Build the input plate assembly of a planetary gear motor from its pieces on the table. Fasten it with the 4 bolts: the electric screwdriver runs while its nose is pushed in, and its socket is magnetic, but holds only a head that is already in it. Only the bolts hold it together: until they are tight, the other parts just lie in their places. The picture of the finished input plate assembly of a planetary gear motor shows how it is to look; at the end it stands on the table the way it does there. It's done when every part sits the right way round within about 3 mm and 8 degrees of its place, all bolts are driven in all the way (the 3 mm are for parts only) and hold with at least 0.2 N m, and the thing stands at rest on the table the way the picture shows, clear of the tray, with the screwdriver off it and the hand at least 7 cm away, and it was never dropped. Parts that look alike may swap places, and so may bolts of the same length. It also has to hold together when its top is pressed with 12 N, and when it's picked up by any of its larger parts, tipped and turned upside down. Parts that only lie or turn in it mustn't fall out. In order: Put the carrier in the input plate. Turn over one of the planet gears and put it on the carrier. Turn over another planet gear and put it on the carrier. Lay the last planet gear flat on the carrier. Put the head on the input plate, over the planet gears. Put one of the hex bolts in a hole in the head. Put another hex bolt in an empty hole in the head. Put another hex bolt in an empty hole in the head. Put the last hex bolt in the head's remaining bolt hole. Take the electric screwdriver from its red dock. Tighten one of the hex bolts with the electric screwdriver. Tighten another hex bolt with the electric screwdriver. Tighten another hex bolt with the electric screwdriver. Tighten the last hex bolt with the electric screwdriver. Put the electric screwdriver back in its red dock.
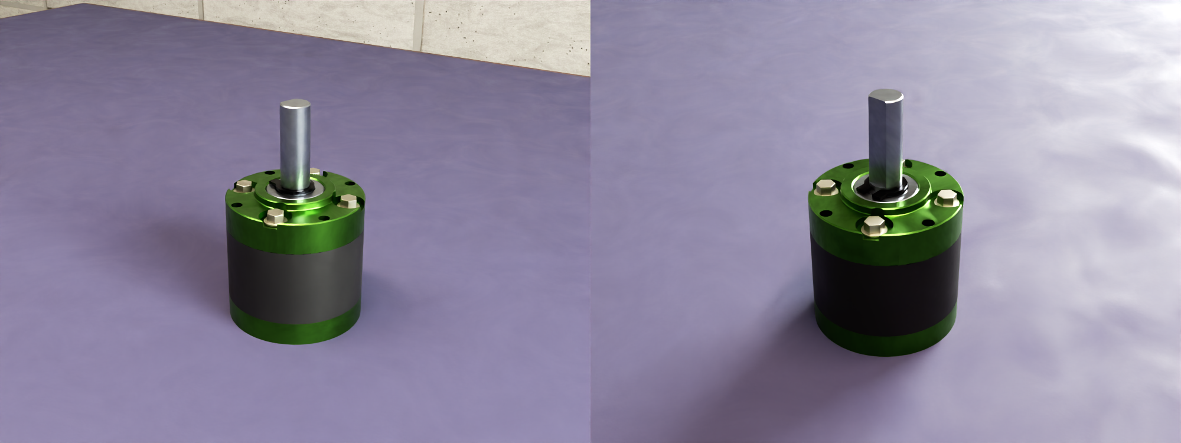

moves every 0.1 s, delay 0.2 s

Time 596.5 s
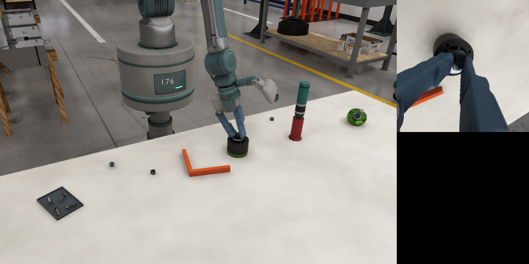C530 R540641485530595489589468467017e500495531

hold
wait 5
R499500501
R499501501
R499502501
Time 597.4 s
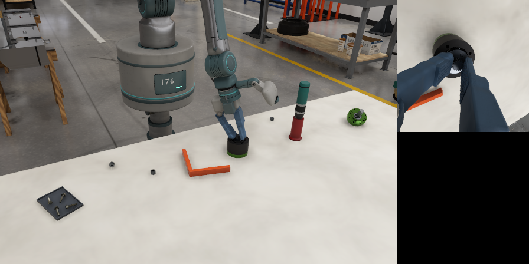C530 R540642485530595489589467467017e500496530

R499502501
R499502502
R499501502
hold
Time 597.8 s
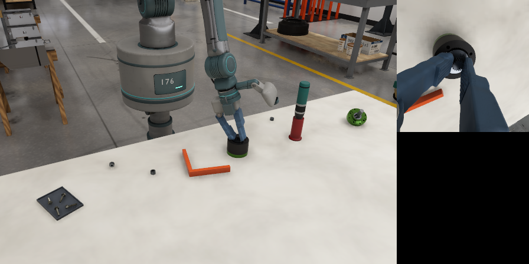C530 R540643485530595489589468467017e500497530

R499500501
hold
hold
hold
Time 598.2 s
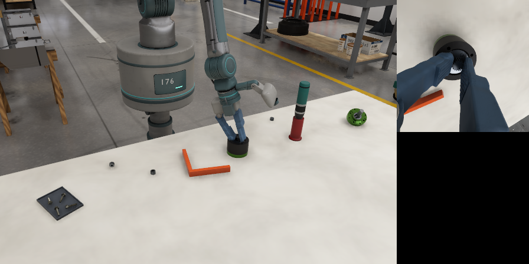C530 R540644485530595489589468467017e501497530

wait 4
R499500500500501500514
R499500500500501500504
hold
hold
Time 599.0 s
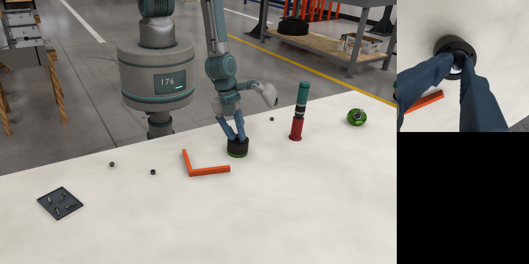C530 R540644485530595489589468466017e501497530

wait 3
R499500501
R499499502
R499497502
R498495502500500500516
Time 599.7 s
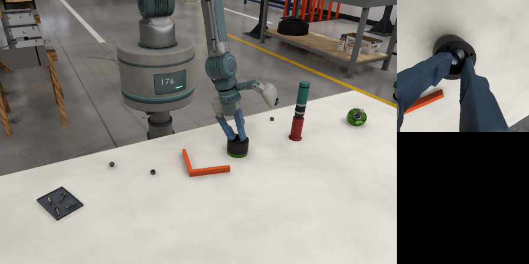C530 R540644485530595488589468466019e501497530

R499492501
R500490501
R500488501
R499487501
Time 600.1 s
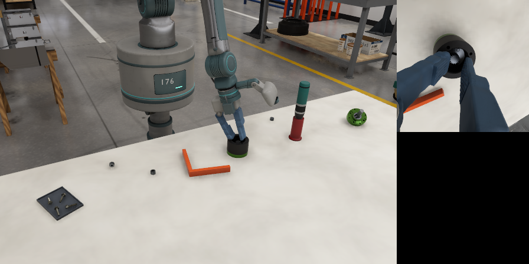C530 R540642485530595488589468466031e500496530

R499490501
R499495502
hold
hold
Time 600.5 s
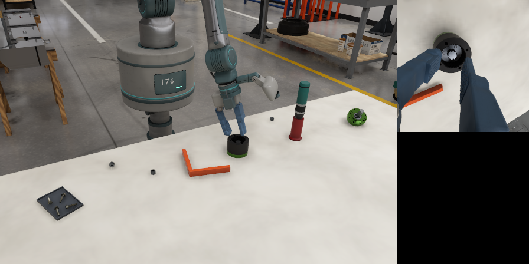C530 R540638485530595488589468466036e499492532

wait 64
R502493504499499500500
R504487509499497500500
R511482518499494500500
R517483528500491500494
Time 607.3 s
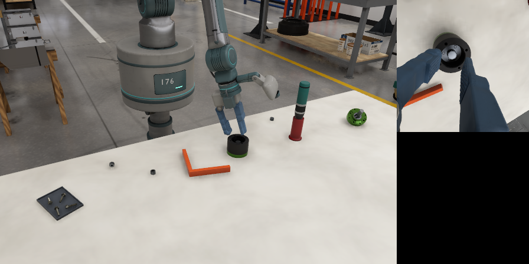C530 R540637486530595488589468467036e499492533

R524484537499487501500
R527487544499485501500
R529491547499483502500
R530494547500481502500
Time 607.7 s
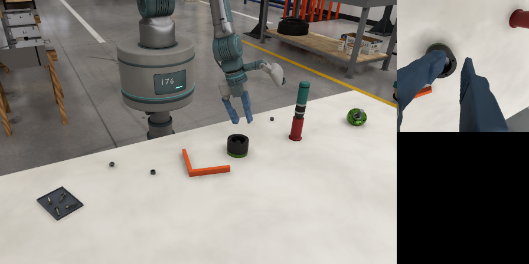C530 R547630496531595491592468478030e502486540

R530497547500480501500
R530499547500481501500
R530504546499481501500
R529510545500480502500
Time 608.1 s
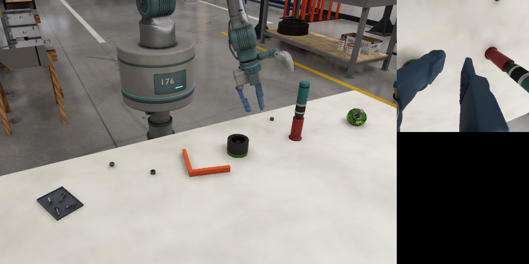C530 R560628514529596497596471503030e510483550

R527517543500481502500
R524523541501482502500
R521528536501485502500
R517530530501487502500
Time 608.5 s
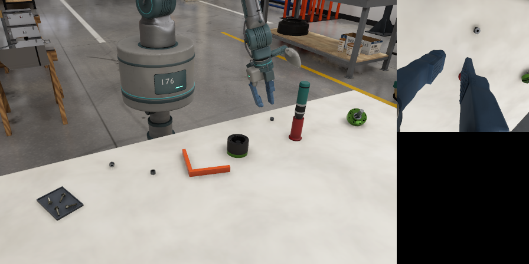C530 R573632532526596504592474529030e521486557

R514529523501490502500
R510525518501492502500
R506520511501495501500
R503516506
